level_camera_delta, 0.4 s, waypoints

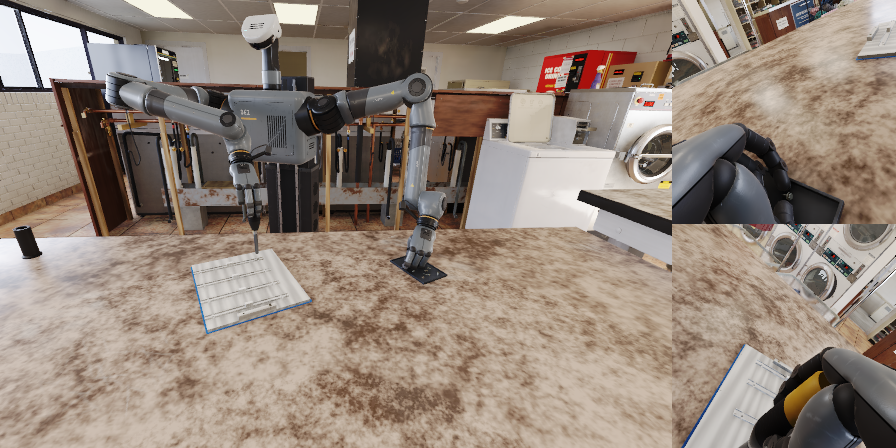R -232 312 847, 3 100 -3, 34 -4 -94, 27, tips 17 27 123, 26 70 124, 6 70 124, -14 42 56. L 227 484 831, -29 96 2, 15 2 99, 2, tips 18 -32 106, 25 -58 109, 6 -44 70, -13 -41 62. Base. Camera 1245, 1 38 92, 100 -2 0

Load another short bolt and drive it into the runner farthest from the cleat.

R500499500500500500484t504534486i500484495m499483493r500500500 L501493500500500500502t500500502i500499501m500500501r500500500 B500500500
